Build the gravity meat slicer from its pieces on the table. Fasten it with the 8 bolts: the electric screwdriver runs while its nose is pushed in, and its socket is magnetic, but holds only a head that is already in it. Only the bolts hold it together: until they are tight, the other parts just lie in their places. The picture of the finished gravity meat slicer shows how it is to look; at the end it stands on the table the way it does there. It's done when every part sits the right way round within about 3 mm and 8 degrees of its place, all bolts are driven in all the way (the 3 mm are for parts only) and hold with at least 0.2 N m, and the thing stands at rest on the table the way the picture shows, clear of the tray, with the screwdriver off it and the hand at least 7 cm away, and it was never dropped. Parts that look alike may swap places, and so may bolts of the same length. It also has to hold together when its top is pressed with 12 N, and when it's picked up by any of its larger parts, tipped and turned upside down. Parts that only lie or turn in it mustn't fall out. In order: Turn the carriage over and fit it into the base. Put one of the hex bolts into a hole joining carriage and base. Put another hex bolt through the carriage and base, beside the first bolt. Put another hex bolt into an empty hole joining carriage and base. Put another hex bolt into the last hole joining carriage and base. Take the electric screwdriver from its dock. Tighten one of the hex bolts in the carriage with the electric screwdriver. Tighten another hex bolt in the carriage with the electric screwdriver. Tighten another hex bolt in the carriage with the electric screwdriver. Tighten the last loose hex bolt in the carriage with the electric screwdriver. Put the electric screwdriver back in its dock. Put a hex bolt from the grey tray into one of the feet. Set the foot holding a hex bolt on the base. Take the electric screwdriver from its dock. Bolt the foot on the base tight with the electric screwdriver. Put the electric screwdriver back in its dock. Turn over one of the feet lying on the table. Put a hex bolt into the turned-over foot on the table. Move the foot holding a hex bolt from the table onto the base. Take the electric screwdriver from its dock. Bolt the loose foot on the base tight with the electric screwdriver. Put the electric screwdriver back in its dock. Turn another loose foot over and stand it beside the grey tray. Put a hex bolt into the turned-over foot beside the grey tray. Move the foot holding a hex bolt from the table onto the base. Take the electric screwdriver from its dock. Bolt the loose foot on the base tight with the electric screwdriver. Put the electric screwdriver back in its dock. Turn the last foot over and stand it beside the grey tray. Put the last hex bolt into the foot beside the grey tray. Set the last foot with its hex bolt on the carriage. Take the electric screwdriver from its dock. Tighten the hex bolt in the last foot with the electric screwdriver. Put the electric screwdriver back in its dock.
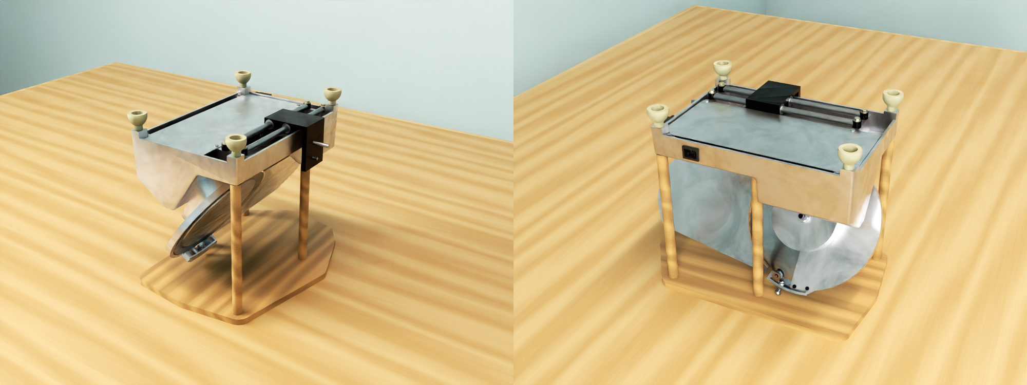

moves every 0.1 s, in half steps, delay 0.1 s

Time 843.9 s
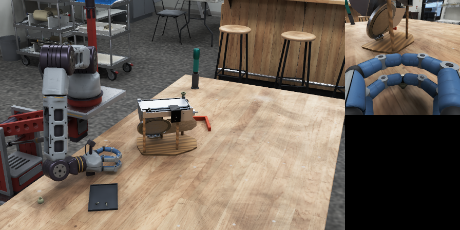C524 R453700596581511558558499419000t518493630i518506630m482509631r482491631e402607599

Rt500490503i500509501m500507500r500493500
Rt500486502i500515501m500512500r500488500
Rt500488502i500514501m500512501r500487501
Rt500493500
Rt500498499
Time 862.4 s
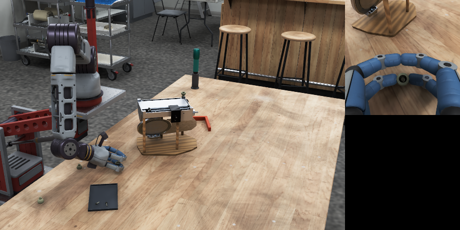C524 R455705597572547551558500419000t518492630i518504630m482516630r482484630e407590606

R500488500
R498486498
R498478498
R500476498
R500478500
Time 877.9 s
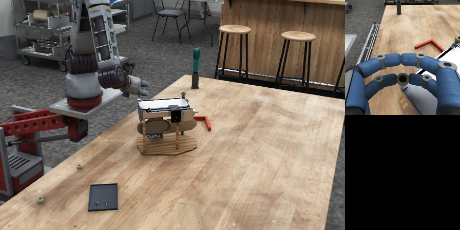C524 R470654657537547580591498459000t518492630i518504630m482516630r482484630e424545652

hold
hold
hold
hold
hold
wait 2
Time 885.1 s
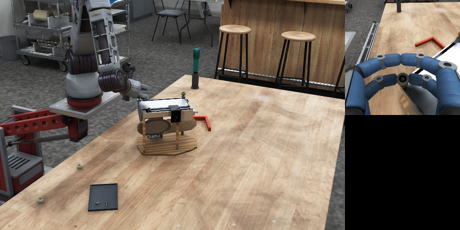C524 R470658657537548580591499459000t518492630i518504630m482516630r482484630e426547650

hold
hold
Ri500496498
Rt500498499i500502499m500499499r500501499
Rt500490501i500511500m500503500r500497500
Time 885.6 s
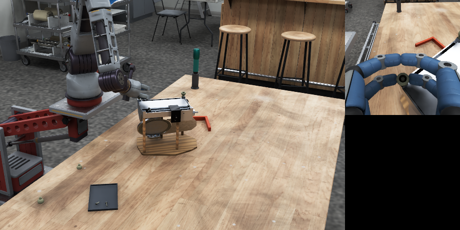C524 R470658657537548580591499459000t518492630i518504630m482516630r482484630e426547650

Rt500487501i500517500m500506500r500494500
Rt500489502r500494501
Rt500494500
Rr500498500
Ri500502500
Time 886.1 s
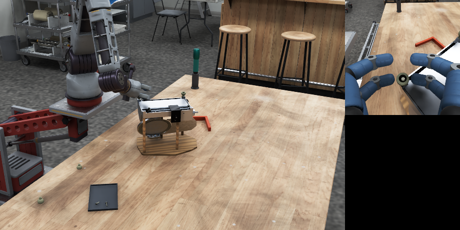C524 R470658657537548580591499459026t518478631i518521630m482522630r482478631e426547650

hold
hold
hold
hold
hold
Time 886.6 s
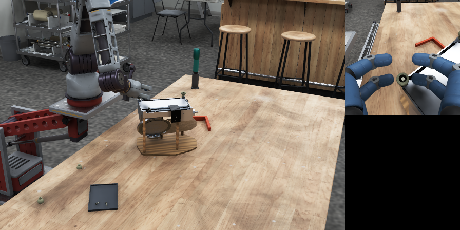C524 R470658657537548580591499459028t518478631i518522630m482522630r482478630e426547650

hold
hold
hold
hold
hold
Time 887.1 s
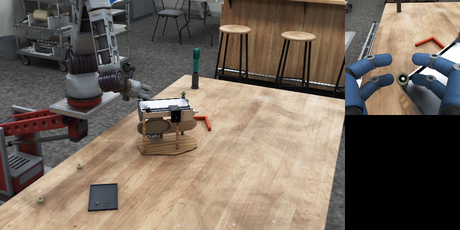C524 R470658657537548580591499459028t518478631i518522630m482522630r482478630e426547650

hold
hold
hold
hold
hold
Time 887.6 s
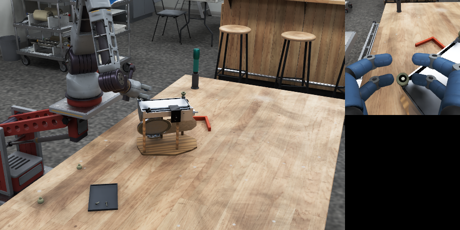C524 R470658657537548580591499459028t518478631i518522630m482522630r482478630e426547650

hold
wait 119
R500498500
R500496500
R500490500
R500484500
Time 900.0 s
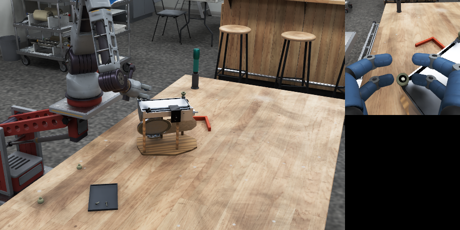C524 R470657657537548580591499459028t518478631i518522630m482522630r482478630e425546650

R500478502
R502472502
R510470505500496500500t500497500i500503500m500503500r500497500
R521470514500494500500t500494500i500507500m500507500r500494500
R536472527500490500500t500490501i500510500m500510500r500491500
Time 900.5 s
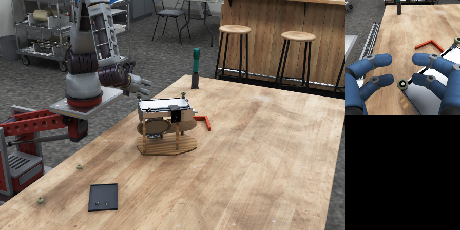C524 R471651657535548580592499461031t518477631i518523630m482523630r482477630e424543656

R549474540498486500500t500489505i500511505m500511505r500489505
R564478551498480502500t500489509i500511509m500511509r500488509
R575478560498478502500t500489512i500512513m500512513r500488513
R585480565496476502500t500489511i500511512m500511512r500489512
R587482565494476500500t500489507i500511508m500511508r500489508
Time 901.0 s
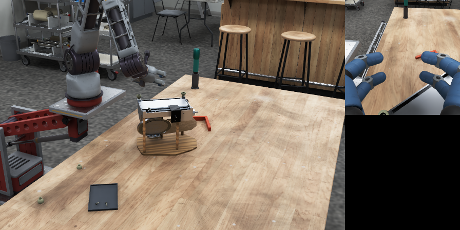C524 R486645670522550584597500475065t518459642i518541641m482541641r482459641e433542665

R589484565494476500500t500489503i500510503m500510503r500490503
R585482563494476500500t500489501i500510501m500510501r500489501
R583480567494476502500t500491500i500509500m500509500r500491500
R579480568492476499500
R575484572490478499500
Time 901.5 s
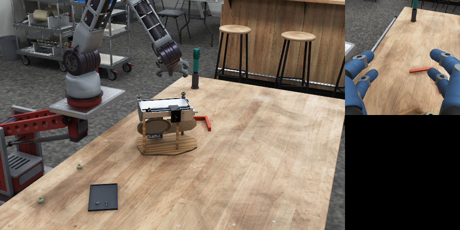C524 R507640686502555583600500497097t518443647i518556647m482556647r482444647e446544674

R568490578490478499500
R563492585490476499500
R559496591490476497500
R553496594488476497500
R547496596486476497500
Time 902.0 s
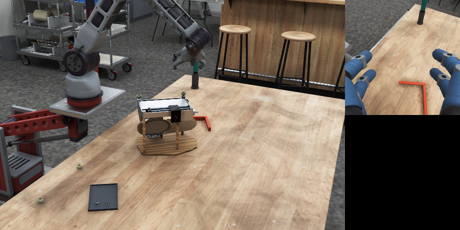C524 R521638705487562577599500517099t518442647i518557647m482558647r482442647e455547682

R542498598486476495500
R540496597486476495500
R540498599484476495500
R540498601485476493500
R540498601485476491500
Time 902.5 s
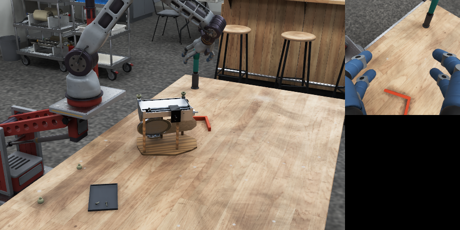C524 R533638732473573562592500540099t518442647i518557647m482558647r482442647e465552699

R542498602485476491500
R540500601483478491500
R536502601483478489500
R528502603483476487500
R516506606483476485500
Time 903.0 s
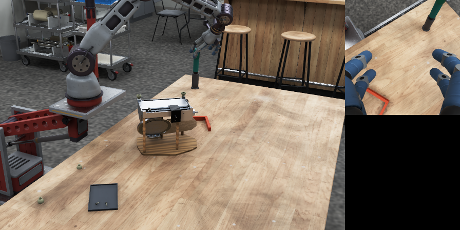C524 R541638755468583546583500556099t518442647i518558647m482558647r482442647e472558712

R503508609483476485500
R496508606483476483500
R492508606481476482500
R488506607481476480500
R487508611484476479500
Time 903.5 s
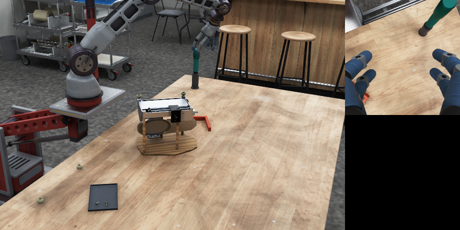C524 R543640781472593526569500573099t518442647i518558647m482558647r482442647e473564730

R485508609484476479500
R483508609484476477500
R484510607484476477500
R484506599488478477500
R490506581490482479500
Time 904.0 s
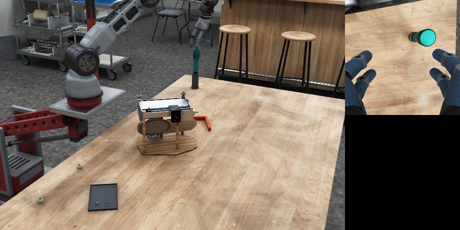C524 R539642810489599506550500587099t518442647i518558647m482558647r482442647e469573753

R491502561491486483500
R495504542495490490500
R496504524496494494500
hold
hold
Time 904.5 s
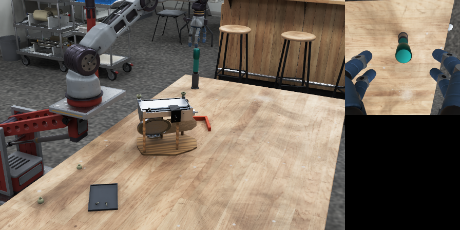C524 R537643822500600499541501591099t518442647i518558647m482558647r482442647e467577760

hold
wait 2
Rt500497500i500503500m500503500r500497500
Rt500492501i500508501m500508501r500492501
Rt500488500i500513500m500513500r500487500
Rt500488500i500513500m500513500r500487500
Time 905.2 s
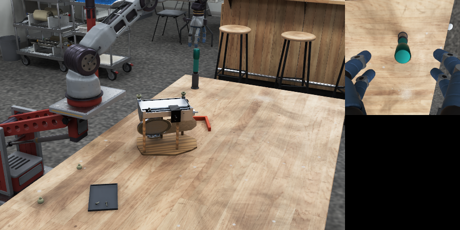C524 R537643822500600500541501591110t519437647i518563647m482563647r482437647e467577760

hold
Rt500496500
Ri500501500m500501500r500499500
hold
hold
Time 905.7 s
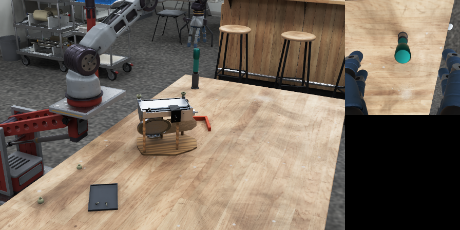C524 R537643822500600500541501591126t519426647i518574647m482574647r482426647e467577760

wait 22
R500506500
R500514500t500503500i500497500m500497500r500503500
R500524500t500506500i500494500m500494500r500506500
R502534500t500509500i500491500m500491500r500509500
R500548500t500510499i500490499m500490499r500510499
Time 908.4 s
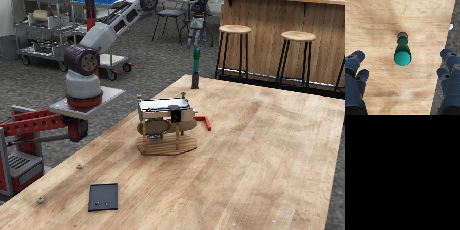C524 R537648822500600499541501591120t519432647i518568647m482568647r482432647e467577760

R500558500t500509499i500489499m500489499r500511499
R500564500t500507500i500489500m500489500r500511500
R500568500t500506500i500489500m500489500r500510500
R500570500t500505500i500489500m500489500r500511500
R498566500t500506500i500489500m500489500r500511500
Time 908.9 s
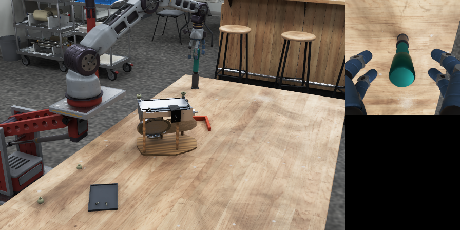C524 R537664822500600499541501591091t518444647i518551647m482551647r482448647e468580762

R500558500t500507500i500489500m500489500r500512500
R500546500t500508500i500489500m500489500r500511500
R500530500t500509500i500495500m500495500r500505500
R500518500t500509500i500495500m500495500r500505500
R500508500t500509500
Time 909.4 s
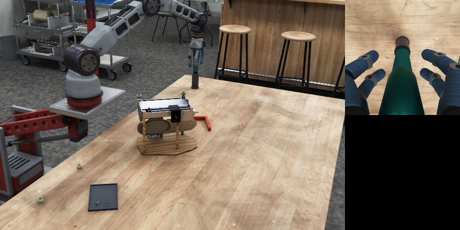C524 R537674822500600499541501591067t518456647i518539647m482539647r482461647e470584763

Rt500499500i500495500m500495500r500505500
Rt500502499i500491499m500491499r500509499
Rt500502499
hold
Rt500503501i500506501m500505501r500495501
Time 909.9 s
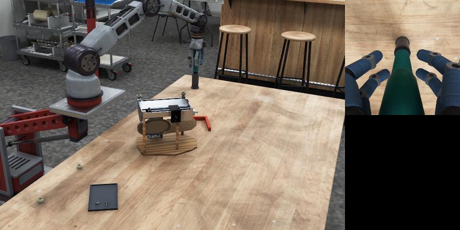C524 R537675822500600500541501591054t518461646i518531646m482531646r482469646e470584763

Rt500502501i500507501m500507501r500493501
hold
hold
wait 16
R500502500
R500504500
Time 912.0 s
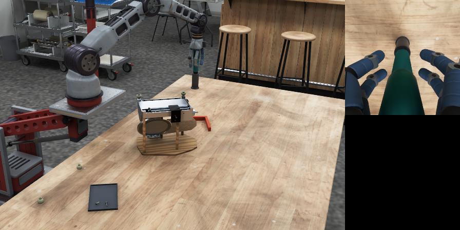C524 R537675822500600500541501591057t518463647i518537647m482537647r482463647e470584763

hold
R500504500
R500504500
hold
R500500500
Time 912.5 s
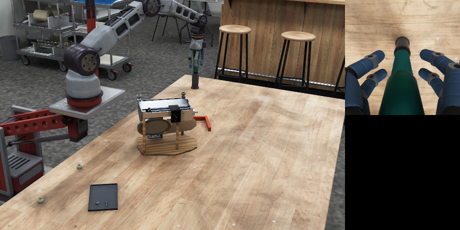C524 R537675822500600500541501591057t518463647i518537647m482537647r482463647e470584763

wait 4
Rt500501500i500499500m500499500r500501500
Rt500504500i500496500m500496500r500504500
Rt500505500i500495500m500495500r500505500
Rt500505500i500495500m500495500r500505500
Rt500506500i500495500m500495500r500505500
Rt500506500i500495500m500495500r500505500
Rt500506500i500495500m500495500r500505500
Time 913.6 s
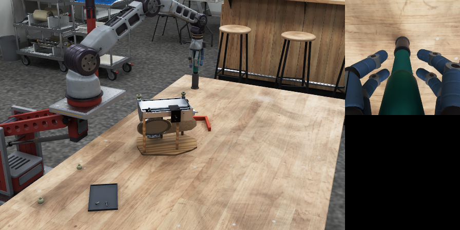C524 R537675822500600500541501591044t518470647i518531647m482531647r482469647e470584763

Rt500506500i500495500m500495500r500505500
Rt500506500i500495500m500495500r500505500
Rt500506500i500495500m500495500r500505500
Rt500506500i500495500m500495500r500505500
Rt500506500i500495500m500495500r500505500
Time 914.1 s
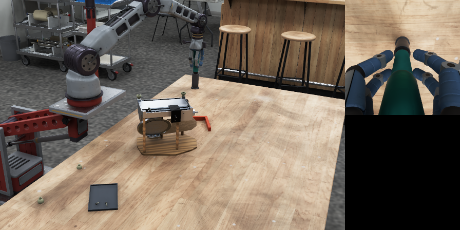C524 R537675822500600500541501591028t518480647i518524647m482524647r482476647e470584763

Rt500506500i500495500m500495500r500505500
Rt500506500i500495500m500495500r500505500
Rt500506500i500495500m500495500r500505500
Rt500501500i500495500m500495500r500505500
Ri500495500m500495500r500505500
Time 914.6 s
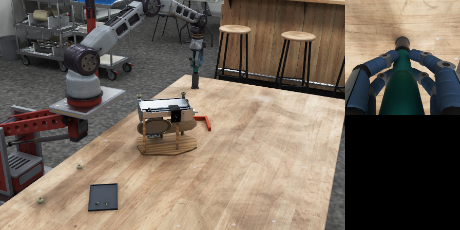C524 R537675822500600499541501591013t519487647i518517647m482517647r482483647e470584763

Rt500499499i500495500m500495500r500505500
Ri500495500m500495500r500506500
Ri500494500m500495500r500506500
Ri500499500m500494500r500501500
Rt500503499i500496498m500496498r500505498
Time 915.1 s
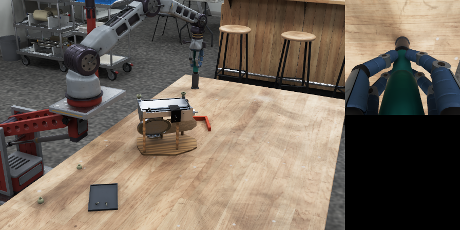C524 R537675822500600500541500591010t519486647i518512648m482511647r482488648e470584763

Rt500513495i500482491m500483492r500519491
Rt500521489i500469482m500472482r500532481
Rt500524486i500464477m500467478r500536476
Rt499522487r500532479
Ri500465477m500469480r500532479
Rt499521489
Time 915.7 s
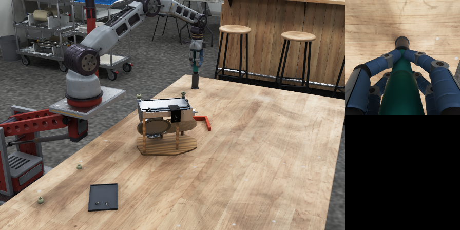C524 R537675822500600500541500591002t520491645i518509646m482505645r482493645e470584763

hold
hold
hold
hold
Rm500469479
Ri500466478
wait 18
R500496498
R500494498
R498484498
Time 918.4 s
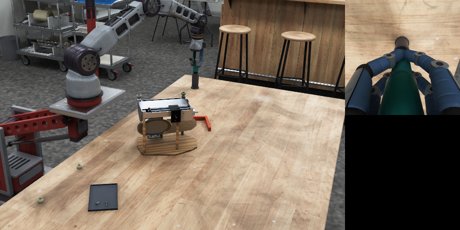C524 R537675823500600500541500591000t520495644i518508646m482505645r482493645e470584763

R498470500
R500454500
R502438500
R500424498
R498418498r500533478
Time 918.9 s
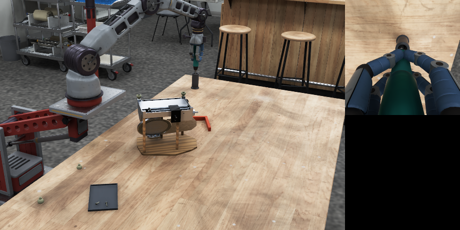C524 R537663822500600500541500591000t521495644i518508646m482505645r482493645e468580761

R501420492
R507420483
R513424465
R514430451
R515436435
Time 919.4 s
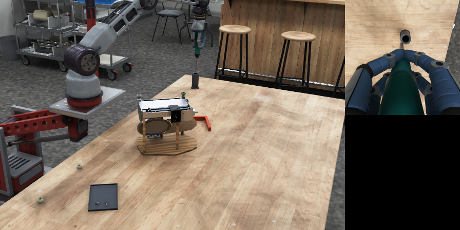C524 R539644816500600500541500591000t521495644i518508646m482505645r482493645e467573756

R520442421500500500500
R521444413
R519444411
R515444411
R513442409
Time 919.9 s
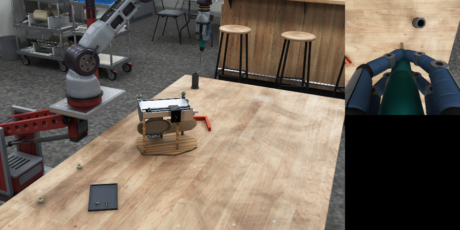C524 R544632797500600500541500591000t521495644i518508646m482505645r482493645e465564746

R511444407
R510448404
R505456406
R501462406
R499470406
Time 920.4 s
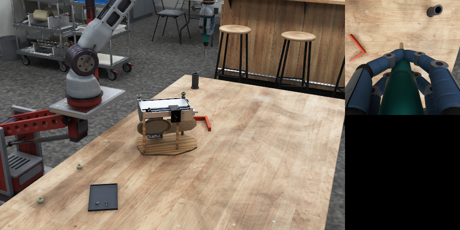C524 R546619771500600500541500591000t521495644i518508646m482505645r482493645e461553730

R498478402
R494488399
R490496397
R486498397
R482496396
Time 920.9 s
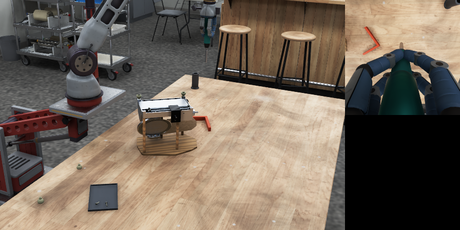C524 R545616748500600500541500591000t521495644i518508646m482505645r482493645e456547720

R480496396
R476500396
R470500397
R464496399
R460494401
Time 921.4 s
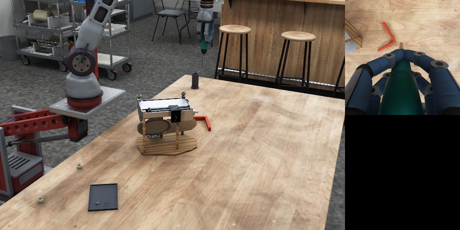C524 R538616719500600500541500591000t521495644i518508646m482505645r482493645e445540707

R458496402
R453498404
R451498406
R447498408
R441500411
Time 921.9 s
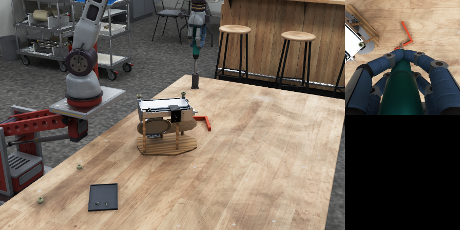C524 R527616697500600500541500591000t521495644i518508646m482504645r482493645e436536701

R437502415
R432498418
R428498422
R426496426
R423498430
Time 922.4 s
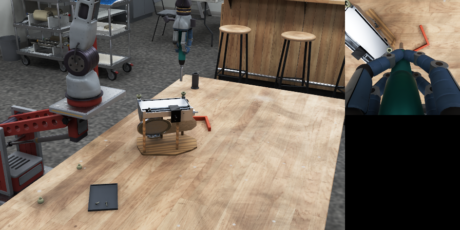C524 R511617676500600500541500591000t521495644i518508646m482504645r482493645e423532697

R419496433
R413496439
R408496445
R408496451
R407498455
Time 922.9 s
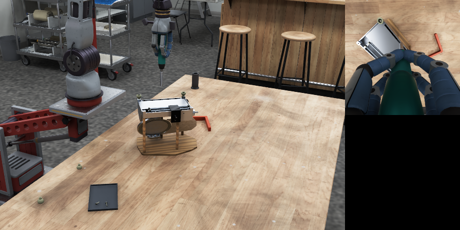C524 R489617660500600500541500591000t521495644i518507646m482504645r482493645e408530698

R417498463
R428498470
R449498480
R467498487
R482496495
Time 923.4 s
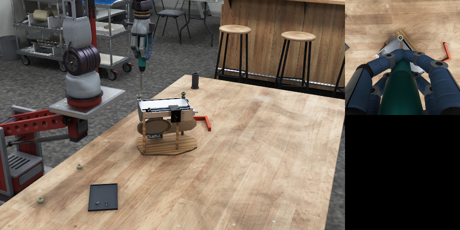C524 R471617652500600500541500591000t521495644i518507646m482504645r482493645e396530705

hold
hold
hold
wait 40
R498502500
R498508502500500498500
